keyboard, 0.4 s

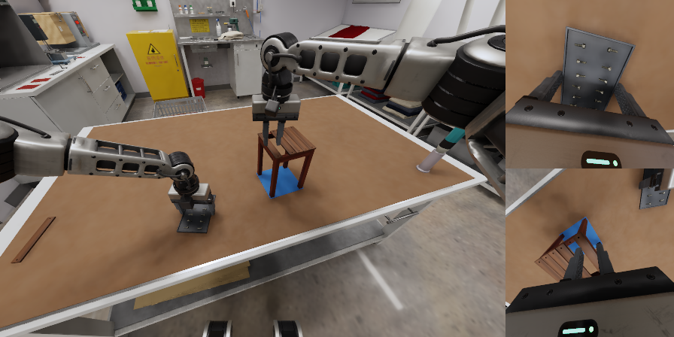R 55 277 400, 1 100 0, -100 1 -3, 25. L -190 507 316, -1 100 0, 100 1 -4, 96. Base. Head 0 44. Camera 520, 0 70 72, 100 0 0

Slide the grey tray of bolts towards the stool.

L> d32 f1 s10 x9
